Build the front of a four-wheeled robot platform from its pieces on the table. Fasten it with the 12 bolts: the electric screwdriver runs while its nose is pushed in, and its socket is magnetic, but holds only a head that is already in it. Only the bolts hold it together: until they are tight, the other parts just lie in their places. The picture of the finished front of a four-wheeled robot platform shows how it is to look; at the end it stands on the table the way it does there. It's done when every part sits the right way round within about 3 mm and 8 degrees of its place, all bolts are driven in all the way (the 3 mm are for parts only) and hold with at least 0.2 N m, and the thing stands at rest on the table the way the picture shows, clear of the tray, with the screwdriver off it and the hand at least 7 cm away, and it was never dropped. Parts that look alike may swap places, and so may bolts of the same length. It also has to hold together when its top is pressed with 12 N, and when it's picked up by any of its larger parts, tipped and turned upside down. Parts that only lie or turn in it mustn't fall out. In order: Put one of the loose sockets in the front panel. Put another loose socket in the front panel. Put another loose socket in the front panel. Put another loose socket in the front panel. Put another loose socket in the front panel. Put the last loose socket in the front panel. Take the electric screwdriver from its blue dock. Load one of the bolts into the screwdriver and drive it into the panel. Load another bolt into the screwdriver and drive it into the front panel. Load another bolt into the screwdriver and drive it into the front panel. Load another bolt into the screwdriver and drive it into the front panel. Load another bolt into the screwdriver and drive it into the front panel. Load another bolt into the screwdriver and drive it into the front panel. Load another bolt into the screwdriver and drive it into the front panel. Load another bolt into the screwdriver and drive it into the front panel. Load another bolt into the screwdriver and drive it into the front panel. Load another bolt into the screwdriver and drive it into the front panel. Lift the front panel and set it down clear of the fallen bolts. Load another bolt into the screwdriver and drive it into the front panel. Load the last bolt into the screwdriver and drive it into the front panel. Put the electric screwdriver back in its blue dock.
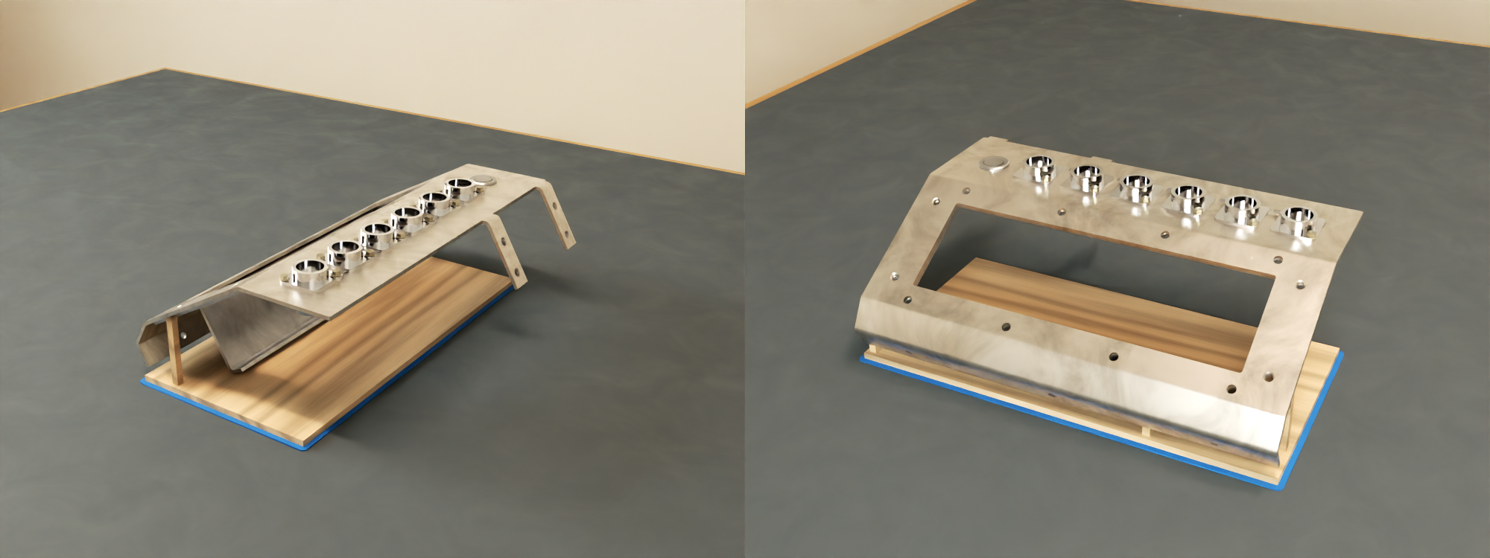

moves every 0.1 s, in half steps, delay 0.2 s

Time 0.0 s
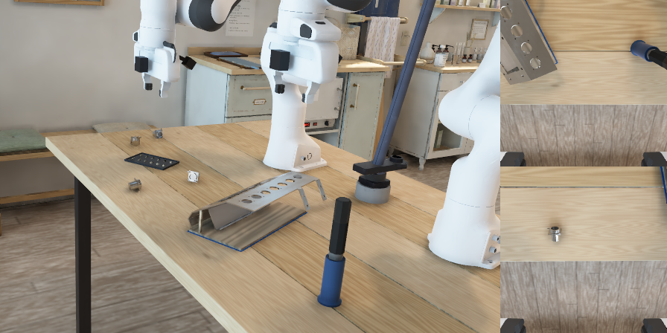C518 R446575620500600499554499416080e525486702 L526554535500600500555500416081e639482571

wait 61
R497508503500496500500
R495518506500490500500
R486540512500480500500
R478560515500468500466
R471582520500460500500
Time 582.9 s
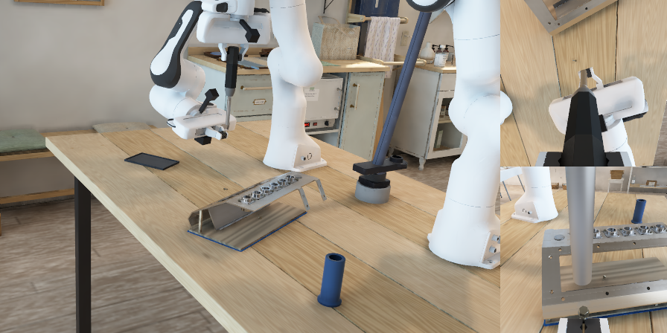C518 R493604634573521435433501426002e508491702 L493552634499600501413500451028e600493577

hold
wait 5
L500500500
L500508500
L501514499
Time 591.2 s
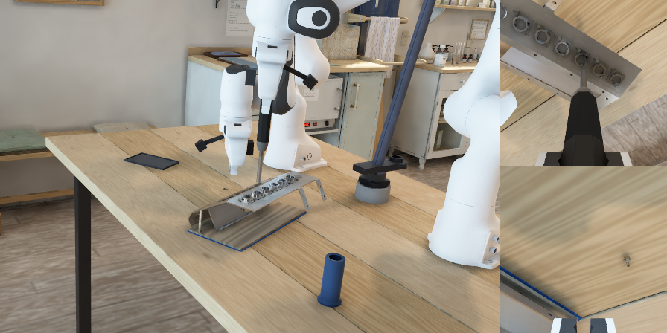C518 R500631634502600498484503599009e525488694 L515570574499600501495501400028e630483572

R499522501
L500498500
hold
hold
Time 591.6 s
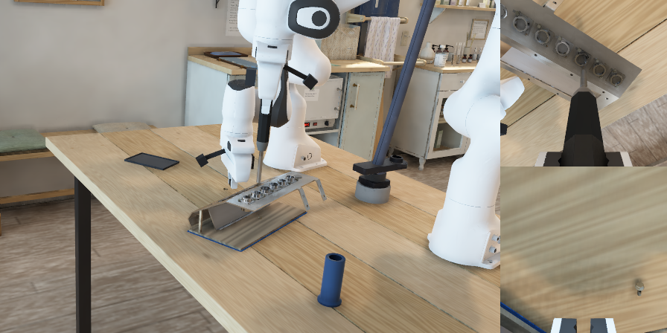C518 R500640634500600500476500597009e520493686 L515570574499600501495501400028e630483572

hold
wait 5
R499500504 L500500500
R496504513 L500506500
R493506526 L501510501
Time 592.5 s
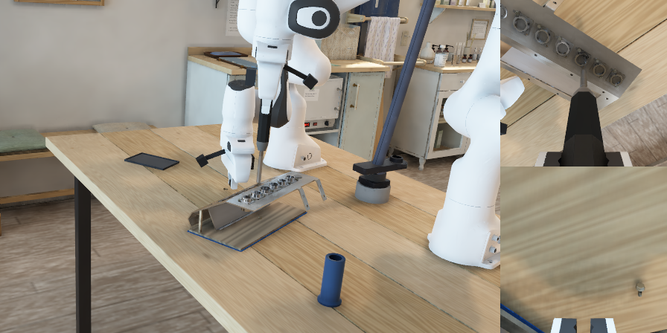C518 R500640635500600500476500597009e519493686 L515570574499600501495501400028e630483572

R490510537 L503512500
R489510544 L501508501
R492510541499500501500 L500506500
R493506531 L500500500
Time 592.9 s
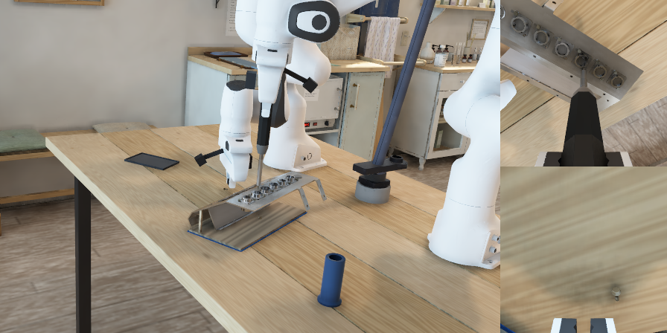C518 R498642642500600500476500597009e518493687 L515573574499600501495501400028e630483572

R496504516
hold
hold
hold
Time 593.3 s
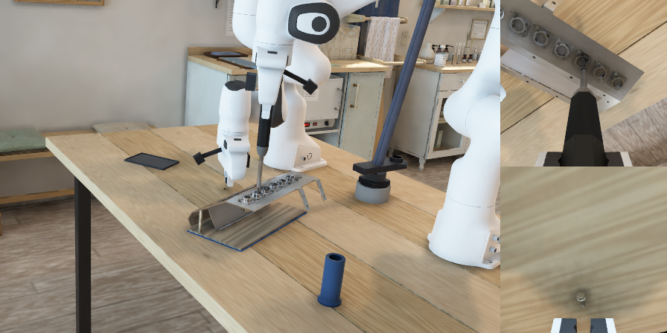C518 R497643646499600499476501597009e517493687 L516573574499600501495501400028e630483572

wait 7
L500500500
L500504500
L500506500
L500504500
hold
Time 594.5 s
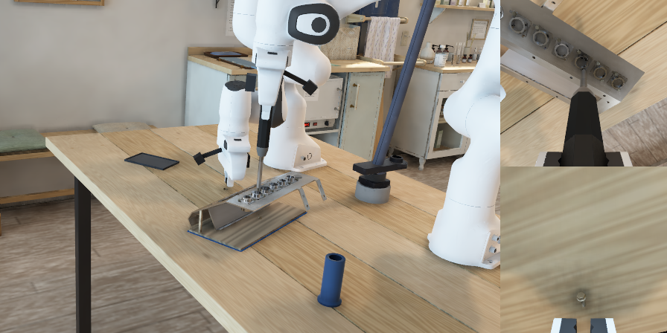C518 R497643646499600499476501597009e517493687 L516574574499600501495501400028e629483572

L500500500
hold
hold
hold
hold
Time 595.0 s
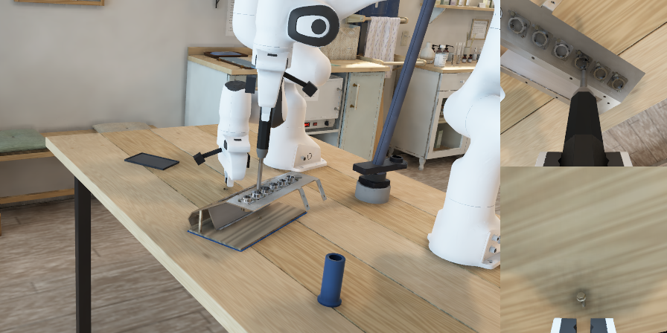C518 R497643646499600499476501597009e517493687 L516575574499600501495501400028e629483572

hold
hold
L501502499
L501504499
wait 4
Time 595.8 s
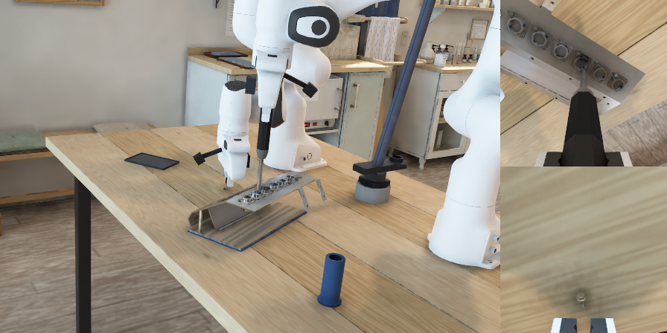C518 R497643646499600499476501597009e517493687 L516575574499600501495501400028e629483572

hold
L500506500
L500510500
L500510500
L501510501
L501510501
hold
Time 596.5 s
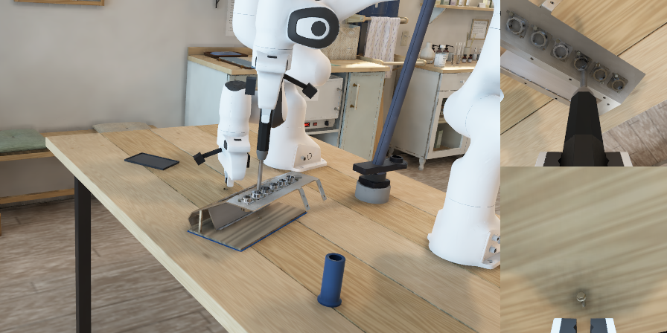C518 R497643646499600499476501597009e517493687 L516576574499600501495501400028e629483571

hold
hold
hold
L500510500
